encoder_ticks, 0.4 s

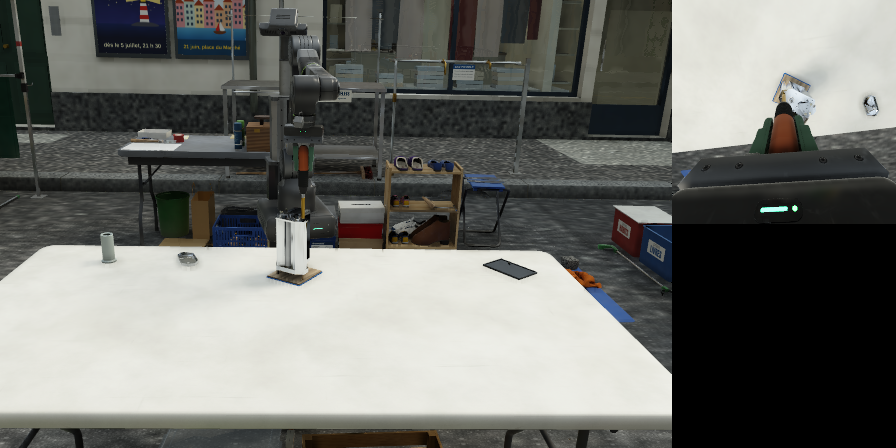R joints 1 25 71 0 84 15, 548 -76 1124, -1 0 -100, -27 -96 0, 30. Torso joints 445. Base. Camera 2268 -432 1518, -92 25 -31, 25 97 2
2060,2334,2855,2044,3007,2216,30,445,0,0,2048

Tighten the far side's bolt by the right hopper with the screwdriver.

2060,2331,2859,2044,3005,2216,0,445,0,0,2048
